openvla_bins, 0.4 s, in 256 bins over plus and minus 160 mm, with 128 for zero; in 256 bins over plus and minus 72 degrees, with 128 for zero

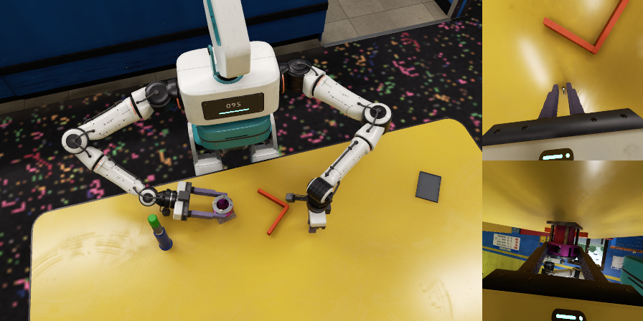R -64 160 1471, 98 14 13, 5 -84 54, 72. L 246 227 1449, 5 54 84, -2 -84 54, 21. Base. Camera 1379, -5 -54 -84

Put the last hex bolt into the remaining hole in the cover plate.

128 128 128 128 128 128 130 128 132 138 128 128 128 32 128 128 128
